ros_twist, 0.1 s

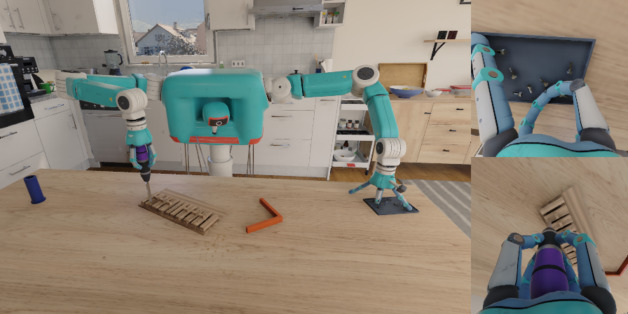R 402 -183 176, -1 0 -100, 17 98 0, 29, tips 0 -20 123, 20 0 122, 0 22 122, -22 0 122. L 293 640 2, 0 1 -100, 87 -49 -1, 0, tips 0 5 111, 96 0 109, 0 -7 112, -95 0 110. Base. Camera 1140 234 535, -91 -12 -40, -13 99 -2

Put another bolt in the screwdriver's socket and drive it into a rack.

right_twist: {linear: {x: 0.000, y: 0.000, z: 0.000}, angular: {x: 0.00, y: 0.00, z: 0.00}}
right_gripper: {position: 0.014}
right_thumb: {thumb_x: 0.000, thumb_y: 0.000, thumb_z: 0.000}
right_index: {index_x: 0.000, index_y: 0.000, index_z: 0.000}
right_middle: {middle_x: 0.000, middle_y: 0.000, middle_z: 0.000}
right_ring: {ring_x: 0.010, ring_y: 0.000, ring_z: -0.001}
left_twist: {linear: {x: 0.000, y: 0.000, z: 0.000}, angular: {x: 0.00, y: 0.00, z: 0.00}}
left_gripper: {position: 0.000}
left_thumb: {thumb_x: 0.000, thumb_y: -0.010, thumb_z: -0.008}
left_index: {index_x: -0.020, index_y: 0.000, index_z: 0.014}
left_middle: {middle_x: 0.000, middle_y: 0.017, middle_z: -0.008}
left_ring: {ring_x: 0.015, ring_y: 0.000, ring_z: 0.015}
cmd_vel: {linear: {x: 0.000, y: 0.000}, angular: {z: 0.00}}
